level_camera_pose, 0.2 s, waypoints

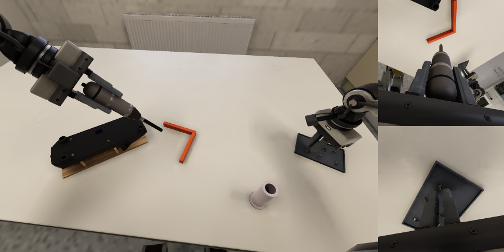R 415 462 298, 0 100 0, -24 0 97, 9. L -179 250 284, 62 78 8, 57 -51 65, 35. Base. Head -6 50. Camera 492, 0 77 64, 100 0 0
R604615325500600500476500597009 L455562321562578508557449565035 B500500500 E500500

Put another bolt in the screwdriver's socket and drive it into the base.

R604619325500600500476500597010 L455562321562578508556449565025
